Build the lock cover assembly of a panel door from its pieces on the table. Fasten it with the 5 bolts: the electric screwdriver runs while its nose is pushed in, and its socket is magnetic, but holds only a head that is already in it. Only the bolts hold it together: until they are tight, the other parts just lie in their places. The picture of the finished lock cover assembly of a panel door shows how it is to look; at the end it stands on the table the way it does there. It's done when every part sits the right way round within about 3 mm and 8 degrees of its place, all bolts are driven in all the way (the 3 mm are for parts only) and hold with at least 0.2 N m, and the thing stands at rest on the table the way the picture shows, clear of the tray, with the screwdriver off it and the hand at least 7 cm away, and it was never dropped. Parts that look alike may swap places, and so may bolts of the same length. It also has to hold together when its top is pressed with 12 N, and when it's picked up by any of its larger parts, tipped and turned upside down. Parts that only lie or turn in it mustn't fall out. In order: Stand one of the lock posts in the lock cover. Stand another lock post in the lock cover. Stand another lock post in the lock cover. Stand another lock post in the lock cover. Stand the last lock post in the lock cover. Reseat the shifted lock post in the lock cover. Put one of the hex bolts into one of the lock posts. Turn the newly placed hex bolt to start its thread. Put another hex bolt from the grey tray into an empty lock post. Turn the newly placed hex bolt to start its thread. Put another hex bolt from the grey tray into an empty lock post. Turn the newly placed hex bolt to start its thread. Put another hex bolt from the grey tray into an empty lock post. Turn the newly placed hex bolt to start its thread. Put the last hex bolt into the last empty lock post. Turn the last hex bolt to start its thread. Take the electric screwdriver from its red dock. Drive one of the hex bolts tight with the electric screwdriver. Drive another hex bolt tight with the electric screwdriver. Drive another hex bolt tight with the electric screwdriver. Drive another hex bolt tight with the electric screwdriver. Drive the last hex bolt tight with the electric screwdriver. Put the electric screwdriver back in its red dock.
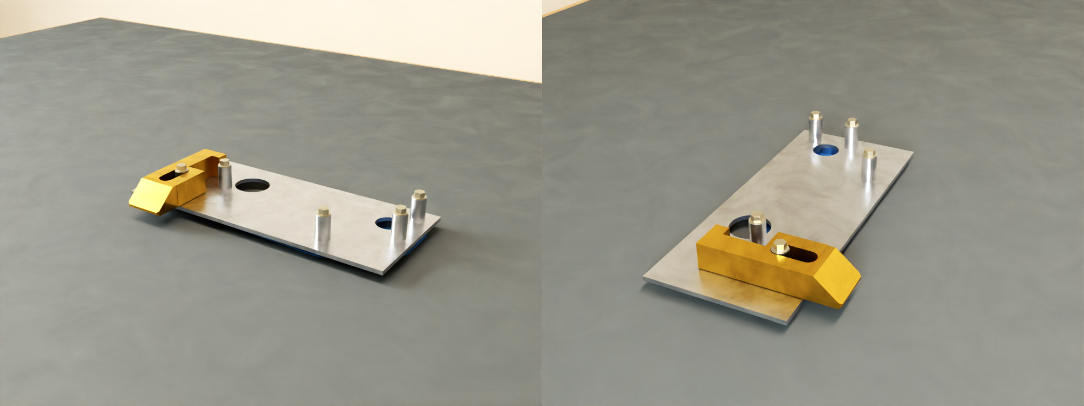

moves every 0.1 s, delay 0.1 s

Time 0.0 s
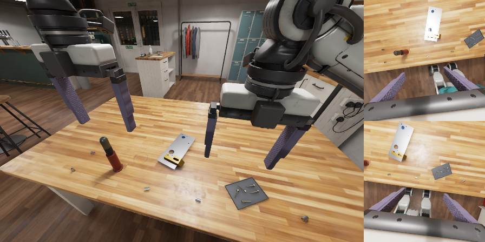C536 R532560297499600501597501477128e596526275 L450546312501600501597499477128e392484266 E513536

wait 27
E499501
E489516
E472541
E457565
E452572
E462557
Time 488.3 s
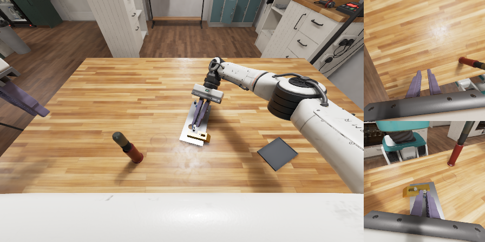C555 R514617326467569436415508552010e565550303 L388574310501600501599499486020e363533246 E500555

R500506500
R500506500
R500505500
R500504500
hold
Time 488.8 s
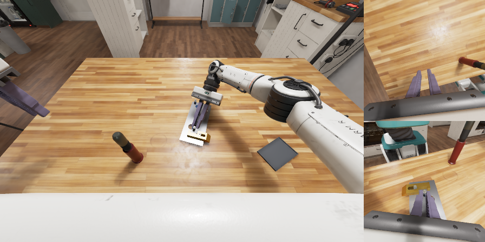C555 R514620326467569436415508552010e563552303 L388574310501600501599499486020e363533246 E500555

hold
hold
hold
hold
hold
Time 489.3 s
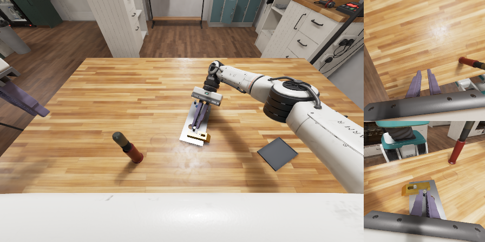C555 R514620326467569436415508552010e563552302 L388574310501600501599499486020e363533246 E500555

R500500500499500499514
R500500500499500499509
R500500500500500500500
hold
hold
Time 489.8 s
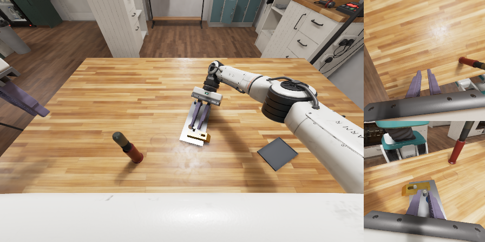C555 R514620326467569435415509552021e562552302 L388574310501600501599499486020e363533246 E500555

hold
hold
hold
hold
hold
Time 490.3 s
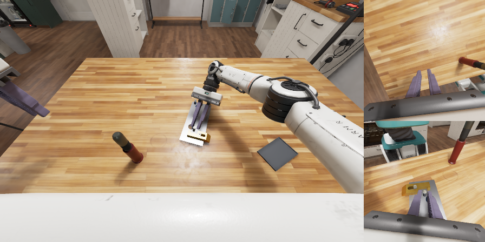C555 R514620326467569435415509552019e562552302 L388574310501600501599499486020e363533246 E500555

hold
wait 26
R500500500503498498500
R500499500506496497500
R500499500509494495500
R500499500512492494500
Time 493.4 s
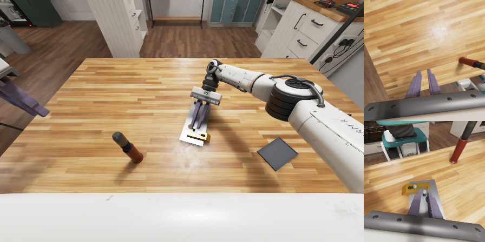C555 R514620326471572437414508550019e565550303 L388574310501600501599499486020e363533246 E500555

R500499499514491494500
R500498499514491495500
R499498499514491496500
R499499499514491496500
R499500499514490497500
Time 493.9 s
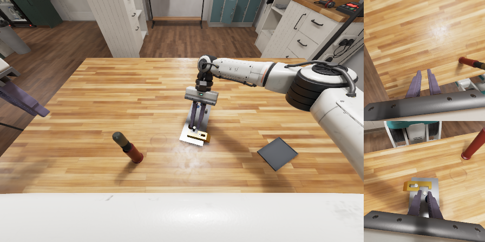C555 R514619326488589455407506537019e573541303 L388574310501600501599499486020e363533246 E500555

R499500500514490498500
R500499500515491498500e509483499
R500500499515491498500 Le500500500
R499500499514490499500
R500500499514490500500
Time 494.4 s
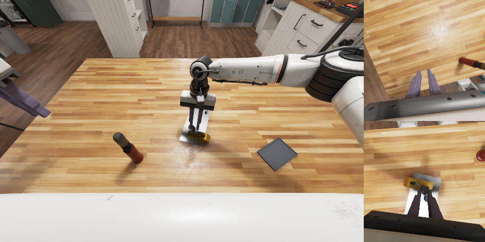C555 R513619326499598482402503520019e578534303 L388574310501600501599499486020e363534245 E500555

R500499500512492500500
R500500499508493500500
R499500500503486501500e502495499
R500499500500477501500 Le500500500
R500499500500465500500
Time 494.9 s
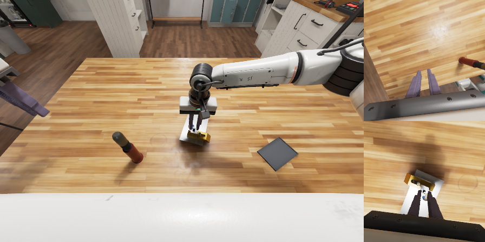C555 R513618325500600500400500500019e581528302 L388573310501600501599499486020e363533246 E500555

R500500500500455500500
R500501500500450500500
R500500501500449500500
R500500500500450500500
R500500500500450500500
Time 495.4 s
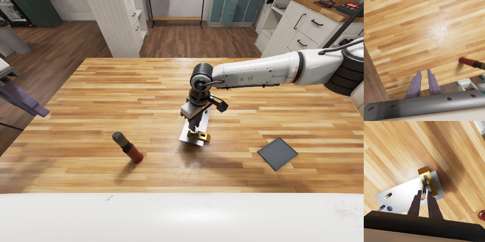C555 R513618325500600501433501425019e582529302 L388574310501600501599499486020e363533245 E500555

R501500500500449500500
R500500500500449500500
R500500500500450500500
R500500500500450500500e499498500
R500500500500450500500 Le500500500
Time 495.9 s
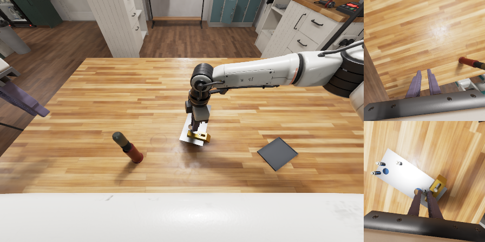C555 R514619325500600502524502403019e582530302 L388574310501600501599499486020e363533246 E500555

R500500500500449500500
R500500500500449500500
R500501500500450500500
R500500501500450500500
R500500500500450500500
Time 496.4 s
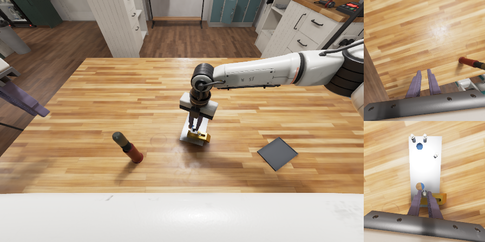C555 R514619325499600501594502466019e582530302 L388574310501600501599499486020e363533245 E500555

R500500500500455500500
R500500500500462499500
R500500500500478499500
R500500500500493500500
hold
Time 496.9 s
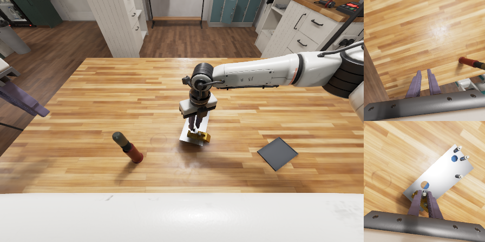C555 R513619325499600501592501538019e582531302 L388574310501600501599499486020e363533246 E500555

R500500500500500500487
hold
hold
hold
hold
hold
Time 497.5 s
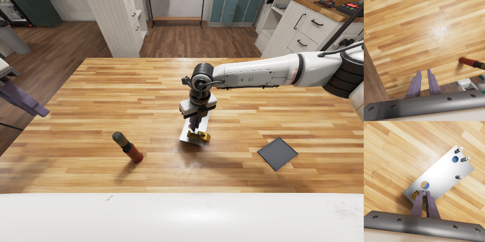C555 R514618326499600501592501539011e582531302 L388574310501600501599499486020e363533246 E500555

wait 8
R500501499500500499500
R501502499
hold
R502503498
hold
